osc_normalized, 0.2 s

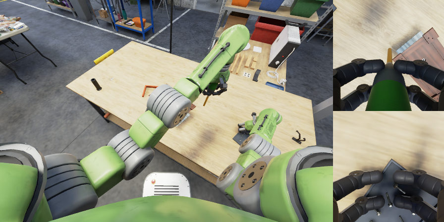R 450 -563 3, 11 -3 -99, -22 -98 1, 11, tips 19 -14 131, 18 13 130, -18 14 130, -18 -13 130. L 509 -220 348, 0 -2 -100, 0 100 -2, 10, tips 19 13 129, 18 -12 130, -18 -10 130, -18 12 130. Base. Camera 105 -3 796, 54 1 -84, 1 -100 0

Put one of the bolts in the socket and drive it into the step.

[-0.003, 0.000, -0.017, 0.000, 0.000, 0.000, 0.80, 0.000, 0.000, 0.000, 0.000, 0.000, 0.000, 0.000, 0.000, 0.000, 0.000, 0.000, 0.000, 0.000, 0.000, 0.000, 0.000, 0.000, 0.000, 1.00, 0.000, 0.000, 0.000, 0.000, 0.000, 0.000, 0.000, 0.000, 0.000, 0.000, 0.000, 0.000, 0.000, 0.000, 0.000]
